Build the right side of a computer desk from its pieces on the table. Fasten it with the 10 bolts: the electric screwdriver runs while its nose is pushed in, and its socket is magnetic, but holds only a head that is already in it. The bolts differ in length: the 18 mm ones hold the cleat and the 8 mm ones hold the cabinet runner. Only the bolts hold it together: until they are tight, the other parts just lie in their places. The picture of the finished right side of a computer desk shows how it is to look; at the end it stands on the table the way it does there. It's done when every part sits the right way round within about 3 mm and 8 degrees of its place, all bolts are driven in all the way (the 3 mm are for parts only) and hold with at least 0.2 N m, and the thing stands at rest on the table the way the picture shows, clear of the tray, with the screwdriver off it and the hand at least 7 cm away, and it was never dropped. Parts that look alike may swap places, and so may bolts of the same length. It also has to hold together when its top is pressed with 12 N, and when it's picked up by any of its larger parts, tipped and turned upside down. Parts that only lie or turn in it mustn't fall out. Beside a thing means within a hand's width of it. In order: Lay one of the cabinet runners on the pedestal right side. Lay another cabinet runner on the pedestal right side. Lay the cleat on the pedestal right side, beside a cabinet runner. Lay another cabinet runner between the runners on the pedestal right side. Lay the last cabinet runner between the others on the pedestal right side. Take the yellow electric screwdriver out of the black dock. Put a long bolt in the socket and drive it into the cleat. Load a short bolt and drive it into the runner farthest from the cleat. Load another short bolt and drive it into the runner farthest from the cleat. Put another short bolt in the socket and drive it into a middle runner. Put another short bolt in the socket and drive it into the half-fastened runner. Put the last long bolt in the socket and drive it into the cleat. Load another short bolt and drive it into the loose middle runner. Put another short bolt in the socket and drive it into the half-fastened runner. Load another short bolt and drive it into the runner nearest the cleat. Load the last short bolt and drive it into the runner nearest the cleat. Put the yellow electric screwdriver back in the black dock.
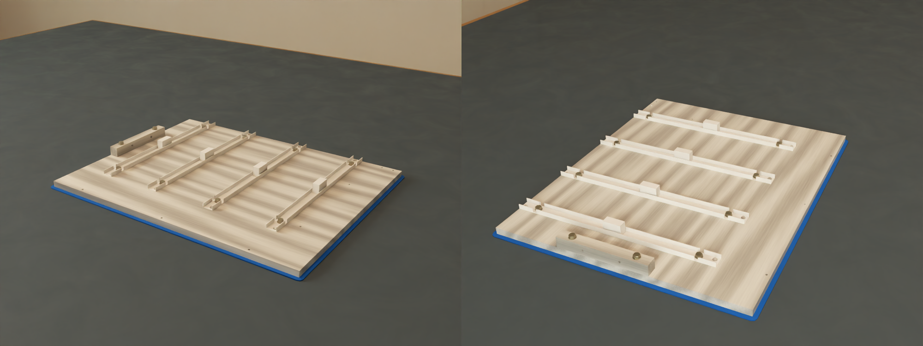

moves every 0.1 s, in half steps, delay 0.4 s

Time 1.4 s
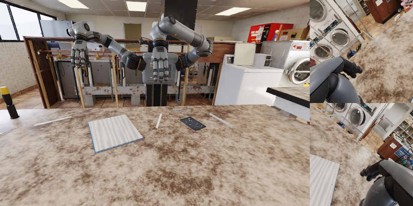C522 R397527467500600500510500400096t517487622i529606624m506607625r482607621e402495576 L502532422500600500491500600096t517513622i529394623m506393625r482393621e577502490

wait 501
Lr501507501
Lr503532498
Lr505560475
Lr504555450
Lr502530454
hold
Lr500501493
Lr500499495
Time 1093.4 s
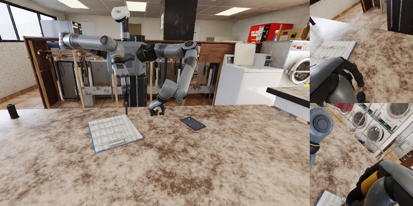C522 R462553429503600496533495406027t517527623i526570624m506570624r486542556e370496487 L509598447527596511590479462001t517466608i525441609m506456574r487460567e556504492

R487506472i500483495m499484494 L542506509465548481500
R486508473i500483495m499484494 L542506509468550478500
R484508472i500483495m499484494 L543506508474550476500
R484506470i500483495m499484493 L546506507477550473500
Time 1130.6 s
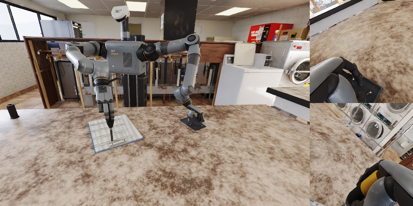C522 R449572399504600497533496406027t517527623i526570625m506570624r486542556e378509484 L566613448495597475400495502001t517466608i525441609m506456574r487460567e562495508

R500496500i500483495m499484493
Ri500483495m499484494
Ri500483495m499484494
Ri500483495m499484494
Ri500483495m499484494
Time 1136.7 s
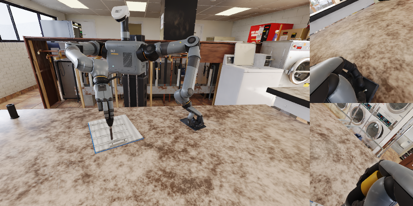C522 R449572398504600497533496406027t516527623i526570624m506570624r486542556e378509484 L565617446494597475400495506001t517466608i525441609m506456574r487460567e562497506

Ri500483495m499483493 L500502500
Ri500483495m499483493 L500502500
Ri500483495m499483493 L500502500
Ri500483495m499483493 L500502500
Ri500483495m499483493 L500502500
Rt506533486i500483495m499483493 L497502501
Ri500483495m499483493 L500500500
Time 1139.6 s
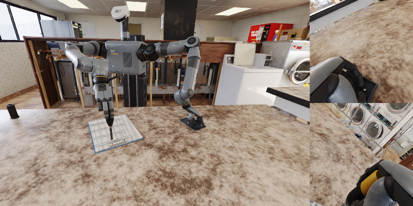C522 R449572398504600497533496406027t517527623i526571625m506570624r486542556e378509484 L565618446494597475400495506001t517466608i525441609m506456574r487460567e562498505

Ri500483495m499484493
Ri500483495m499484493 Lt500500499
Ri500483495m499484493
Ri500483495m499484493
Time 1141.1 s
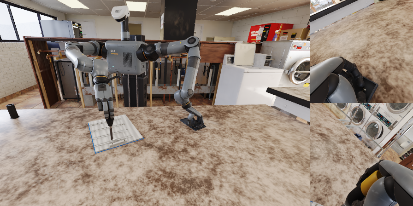C522 R449572398504600497533496406027t517527623i526570625m506570624r486542556e378509484 L565618446494597475400495506001t517466608i525441609m506456574r487460567e562498505

Ri500483495m499484494
Ri500483495m499484493
Ri500483495m499484493
Ri500483495m499484493
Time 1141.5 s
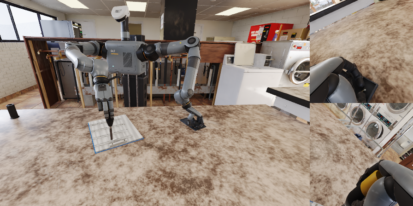C522 R449572398504600497533496406027t517527623i526570625m506569624r486542556e378509484 L565618446494597475400495506002t517467607i525441609m506456574r487460567e562498505

Ri500483495m499484494
Ri500483495m499484494
Ri500483495m499484494
Rt504533487i500483495m499484494
Ri500483495m499484493 Lt500500501
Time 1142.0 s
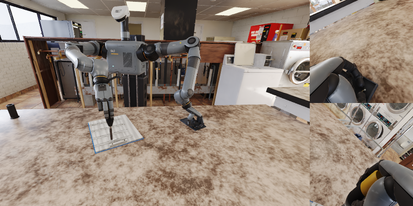C522 R449572398504600497533496406027t517527623i526570625m506569624r486542556e378509484 L565618446494597475400495506002t517467607i525441609m506456574r487460567e562498505

Ri500483495m499484493
Ri500483495m499484493
Ri500483495m499484494
Ri500483495m499484494 Li500501500
Ri500483495m499484494 Lt500496500i499505500
Ri500483495m499484493 L500502500t500495500
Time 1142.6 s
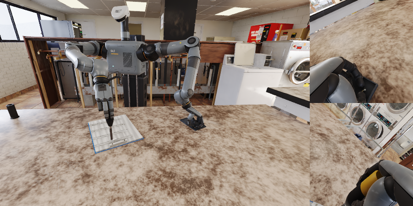C522 R449572399504600497533496406027t517527623i526570625m506569624r486542556e378509484 L565618446494597475400495506001t517466608i525441609m506456574r487460567e562498505

Ri500483495m499484493 Li500505500
Ri500483495m499484493 Lt500497500i500505500
Ri500483495m499484494 Lt500497500
Ri500483495m499484494 Lt500497500
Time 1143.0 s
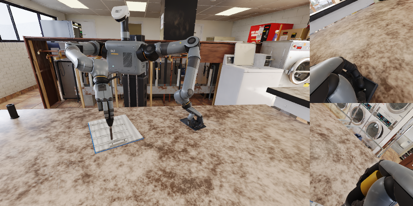C522 R449572399504600497533496406027t517527623i526570625m506569624r486542556e378509484 L565618446494597475400495506000t517464608i525444609m506456574r487460567e562498505

Ri500483495m499484494 Lt500501500i500501499
Ri500483495m499484493 Lt500500499i500502498m500500499r500499498
Ri500483495m499484493 Lt500499499i500503498m500500497r500500497
Ri500483495m499484494 Li500502499r500500497
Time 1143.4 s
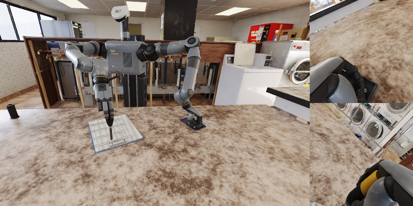C522 R449572399504600497533496406027t517527623i526570625m506569624r486542556e378509484 L565618446494597475400495506000t517460608i524448609m506456574r487460567e562498505

Ri500483495m499484494 Lm500500497r500500498
Ri500483495m499484494 Lr500499498
Ri500483495m499484493
Ri500483495m499484493
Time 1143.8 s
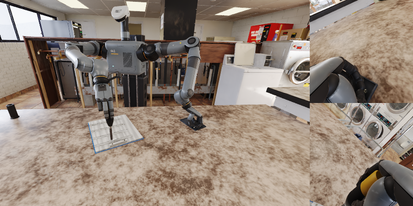C522 R449572398504600497533496406027t517527623i526570625m506569624r486542556e378509484 L565618446494597475400495506000t517461607i524449609m506456572r487460564e562499505

Ri500483495m499484493
Ri500483495m499484494
Ri500483495m499484494
Rt503533487i500483495m499484494
Ri500483495m499484493
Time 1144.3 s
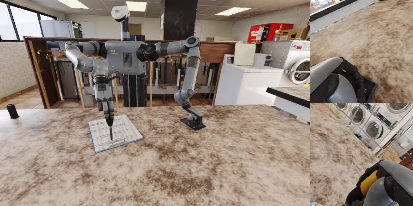C522 R449572398504600497533496406027t517527623i526570625m506569624r486542556e378509484 L565618446494597475400495506000t517461607i524449609m506456570r487459562e562499505

Ri500483495m499484493
Rt504533487i500483495m499484493
Ri500483495m499483493
Ri500483495m499483493
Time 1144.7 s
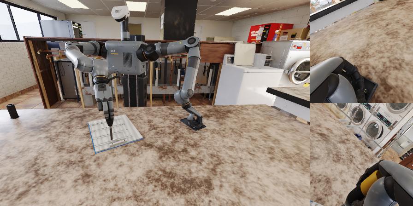C522 R449572398504600497533496406027t516527623i526570625m506570624r486542556e378509484 L565618446494597475400495506000t517461607i524449609m506456570r487459562e562499505

Rt505533487i500483495m499483493
Ri500483495m499483493
Ri500483495m499483493
Ri500483495m499484493
Ri500483495m499484493
Ri500483495m499484493 Lt500499500i500501500
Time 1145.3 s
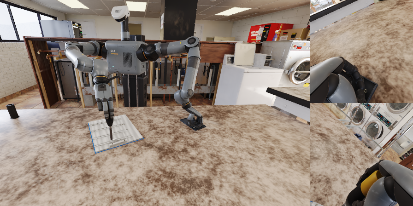C522 R449572398504600497533496406027t516527623i526570625m506570624r486542556e378509484 L565618446494597475400495506000t517461607i524449609m506456570r487459562e562499505

Ri500483495m499484494 Lt501500500i500501500
Ri500483495m499484494 Lt500501500i500499500
Ri500483495m499484494 Lt500502500i500498500
Ri500483495m499484493 L500502500t500503500i501497500
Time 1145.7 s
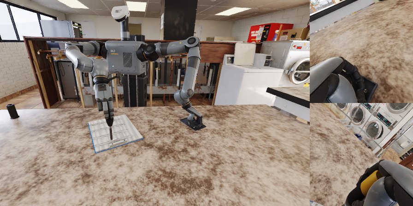C522 R449572398504600497533496406027t517527623i526570625m506570624r486542556e378509484 L565618446494597475400495506000t517461607i524449609m506456570r487459562e562499505

Ri500483495m499484493 Lt500504500i501496500
Ri500483495m499484493 Lt500507501i501492501m500500502r500500502
Ri500483495m499484494 Lt500507501i501492500m500500503r500501503
Ri500483495m499484494 Lt500506501i501493500m500500503r500501503
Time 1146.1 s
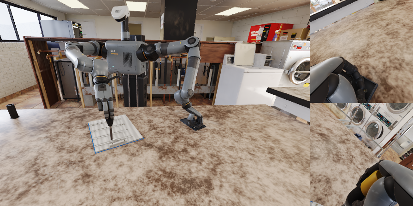C522 R449572398504600497533496406027t517527623i526570625m506570624r486542556e378509484 L565618446494597475400495506000t518462607i524448609m506456570r487459562e562499505

Ri500483495m499484494 Lt499505501i500496500m500500502r500500502
Ri500483495m499484493 Lt499501502i500500501m500500502r500500502
Ri500483495m499484493 L497498501t500496499i500504499m500500501r500500501
Ri500483495m499484493 L497494501t501488496i499511495m500500498r500500498
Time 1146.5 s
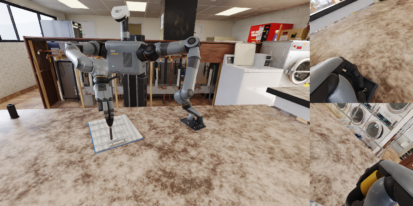C522 R449572399504600497533496406027t517527623i526570625m506570624r486542556e378509484 L565618446494597475400495506003t518468607i525440608m506456573r487460564e562499505

Ri500483495m499484494 L498488499t503481491i499516490m500500497r500500497
Ri500483495m499484494 L500488500t502486494i499511494m500500497r500500497
Ri500483495m499484494 Lt499507504i501493505m500500502r500500502
Ri500483495m499484493 Lt499508504m500500503r500500503
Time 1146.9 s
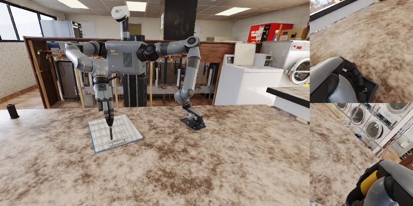C522 R449572399504600497533496406027t517527623i526570625m506570624r486542556e378509484 L565618446494597475400495506003t518468607i525440608m506457575r487460566e562498505

Ri500483495m499484493 L500498500
Ri500483495m499484493 Li500498501
Ri500483495m499484494
Ri500483495m499484494
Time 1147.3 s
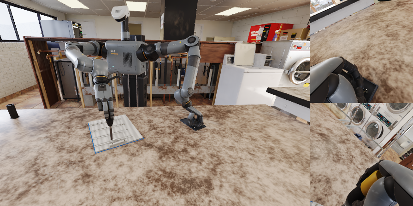C522 R449572399504600497533496406027t517527623i526570625m506570624r486542556e378509484 L565616446494597475400495506000t518459604i525447605m506457572r487460564e562497506

Ri500483495m499484494
Ri500483495m499484493
Ri500483495m499484493
Ri500483495m499484493
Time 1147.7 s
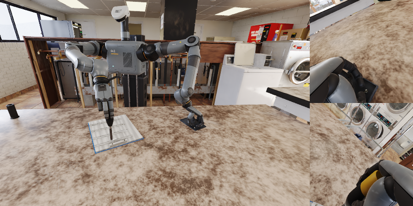C522 R449572398504600497533496406027t517527623i526570625m506570624r486542556e378509484 L565616446494597475400495506001t517466608i525441609m506456575r487460566e562497506

Ri500483495m499484494
Ri500483495m499484494
Ri500483495m499484494
Ri500483495m499484493
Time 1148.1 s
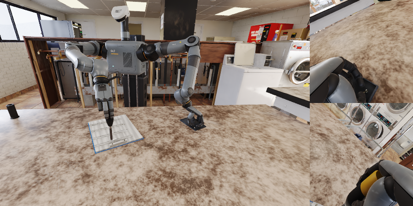C522 R449572398504600497533496406027t517527623i526570625m506570624r486542556e378509484 L565616446494597475400495506001t517466608i525441609m506456575r487460566e562497506

Ri500483495m499484493
Ri500483495m499484493
Ri500483495m499484494
Ri500483495m499484494
Ri500483495m499484494
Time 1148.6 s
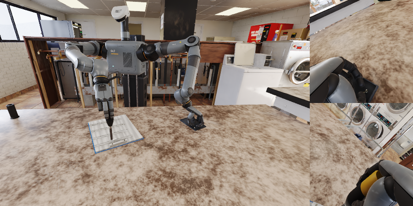C522 R449572398504600497533496406027t517527623i526570625m506570624r486542556e378509484 L565616446494597475400495506001t517466608i525441609m506456575r487460566e562497506

Rt505533487i500483495m499484493
Ri500483495m499484493
Ri500483495m499484494
Ri500483495m499484494
Ri500483495m499484494
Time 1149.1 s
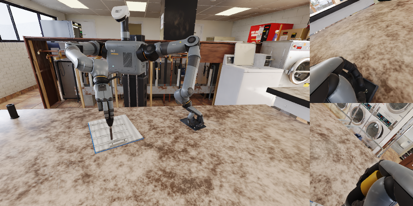C522 R449572398504600497533496406027t517527623i526570625m506570624r486542556e378509484 L565616446494597475400495506001t517466608i525441609m506456575r487460566e562497506

Ri500483495m499484494
Ri500483495m499484494
Ri500483495m499484494
Ri500483495m499484494
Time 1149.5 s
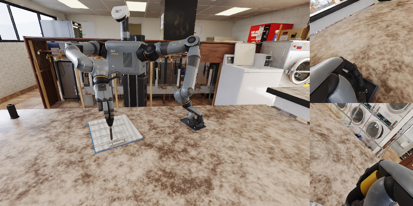C522 R449572398504600497533496406027t517527623i526570625m506569624r486542556e378509484 L565616446494597475400495506001t517466608i525441609m506456575r487460566e562497506

Ri500483495m499484494
Ri500483495m499484494
Ri500483495m499484494
Rt504533487i500483495m499484494
Ri500483495m499484494
Ri500483495m499484494
Ri500483495m499484494
Ri500483495m499484494
Ri500483495m499484494
Ri500483495m499484494
Ri500483495m499484494
Ri500483495m499484494
Ri500483495m499484494
Ri500483495m499484494
Ri500483495m499484494
Ri500483495m499484494
Ri500483495m499484494
Ri500483495m499484494
Ri500483495m499484494
Ri500483495m499484494
Ri500483495m499484494
Ri500483495m499484494
Rt503533487i500483495m499484494
Ri500483495m499484494
Ri500483495m499484493
Ri500483495m499483493
Rt505533487i500483495m499483493
Ri500483495m499483493
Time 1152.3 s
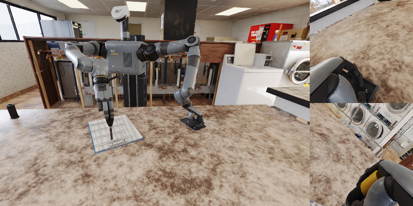C522 R449572398504600497533496406027t517527623i526570625m506570624r486542556e378509484 L565616446494597475400495506001t517466608i525441609m506456575r487460566e562497506

Ri500483495m499483493
Ri500483495m499484493
Ri500483495m499484493
Ri500483495m499484493
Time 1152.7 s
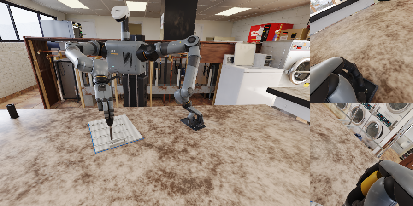C522 R449572398504600497533496406027t517527623i526570625m506570624r486542556e378509484 L565616446494597475400495506001t517466608i525441609m506456575r487460566e562497506

Ri500483495m499484494
Ri500483495m499484494
Ri500483495m499484494
Ri500483495m499484493
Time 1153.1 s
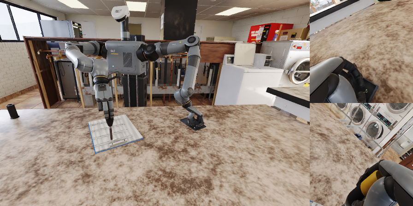C522 R449572398504600497533496406027t517527623i526570625m506570624r486542556e378509484 L565616446494597475400495506001t517466608i525441609m506456575r487460566e562497506

Ri500483495m499484493
Ri500483495m499484493
Ri500483495m499484494
Ri500483495m499484494
Ri500483495m499484494 L499492502
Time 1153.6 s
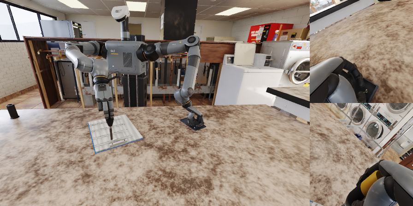C522 R449572398504600497533496406027t517527623i526570625m506570624r486542556e378509484 L565616446494597475400495506001t517466608i525441609m506456575r487460566e562497506

Ri500483495m499484493 L501476503
Ri500483495m499484493 L499458511500496500500
Ri500483495m499484494 L499442524501492498500
Ri500483495m499484494 L500446547501484498500
Ri500483495m499484494 L501470572500474496500
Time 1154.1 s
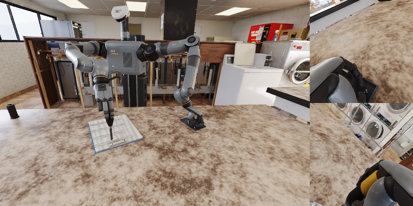C522 R449572398503600497533496406027t517527623i526570625m506570624r486542556e378509484 L565615446494597475400495506001t517466608i525441609m506456575r487460566e562495507

Ri500483495m499484493 L502492588501468494500
Ri500483495m499484493 L502502588503468495500
Ri500483495m499484493 L500516578504472497500
Ri500483495m499484494 L499530562502478496500
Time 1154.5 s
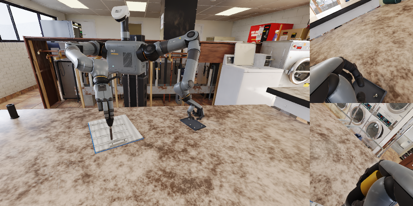C522 R449572399504600497533496406027t517527623i526570625m506570624r486542556e378509484 L565604453498597474400496496001t517466608i525441609m506456575r487460567e561487514

Ri500483495m499484494 L497536538501486498500
Ri500483495m499484494 L498536519
Ri500483495m499484494 L499526506
Ri500483495m499484493
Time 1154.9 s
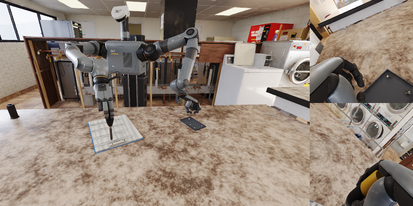C522 R449572399504600497533496406027t517527623i526570625m506570624r486542556e378509484 L566606471507597476403500474001t517466608i525441609m506456575r487460567e561487514

Ri500483495m499484493
Ri500483495m499484493
Ri500483495m499484494
Ri500483495m499484494
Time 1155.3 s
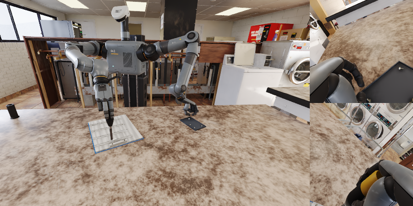C522 R449572398503600497533496406027t517527623i526570625m506570624r486542556e378509484 L565613475508597477405501470001t517466608i525441609m506456575r487460567e562491512

Ri500483495m499484494
Ri500483495m499484494
Ri500483495m499484493
Ri500483495m499484493
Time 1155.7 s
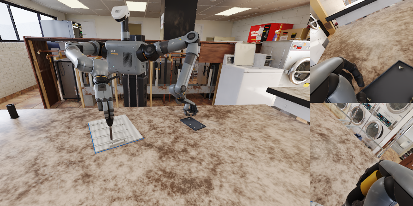C522 R449572398504600497533496406027t517527623i526570625m506570624r486542556e378509484 L565612475508597477405501470001t517466608i525441609m506456575r487460567e562491512

Ri500483495m499484493
Ri500483495m499484494
Ri500483495m499484494
Ri500483495m499484494
Ri500483495m499484494
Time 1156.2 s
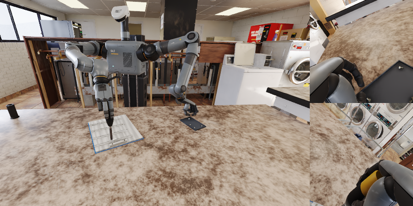C522 R449572398504600497533496406027t517527623i526570625m506570624r486542556e378509484 L565612475508597477405501470001t517466608i525441609m506456575r487460567e562491512

Ri500483495m499484493
Ri500483495m499484493
Ri500483495m499484493
Ri500483495m499484494
Ri500483495m499484494
Ri500483495m499484494
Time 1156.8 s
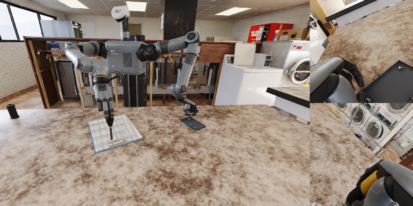C522 R449572398504600497533496406027t517527623i526570625m506570624r486542556e378509484 L565612475508597477405501470001t517466608i525441609m506456575r487460567e562491512

Ri500483495m499484494
Ri500483495m499484493
Ri500483495m499484493
Ri500483495m499484493
Ri500483495m499484494
Ri500483495m499484494
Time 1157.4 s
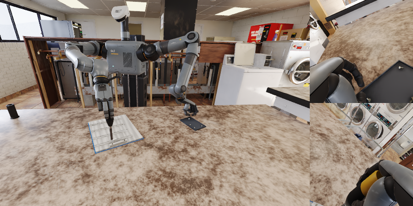C522 R449572398504600497533496406027t517527623i526570625m506570624r486542556e378509484 L565612475508597477405501470001t517466608i525441609m506456575r487460567e562491512

Ri500483495m499484494
Ri500483495m499484494
Ri500483495m499484494
Ri500483495m499484493
Ri500483495m499484493
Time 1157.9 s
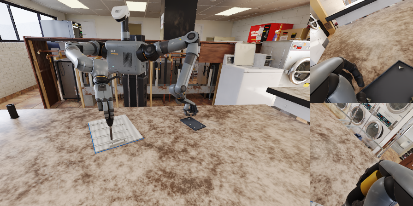C522 R449572398504600497533496406027t517527623i526570625m506570624r486542556e378509484 L565612475508597477405501470001t517466608i525441609m506456575r487460567e562491512

Ri500483495m499484493
Ri500483495m499484494
Ri500483495m499484494
Ri500483495m499484494
Ri500483495m499484494
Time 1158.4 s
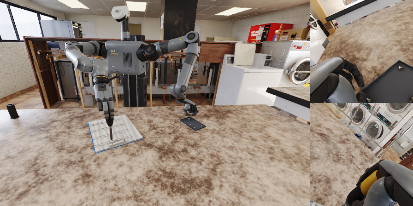C522 R449572398504600497533496406027t517527623i526570625m506570624r486542556e378509484 L565612475508597477405501470001t517466608i525441609m506456575r487460567e562491512

Ri500483495m499484494
Ri500483495m499484493
Ri500483495m499484493
Ri500483495m499484493
Ri500483495m499484494
Ri500483495m499484494
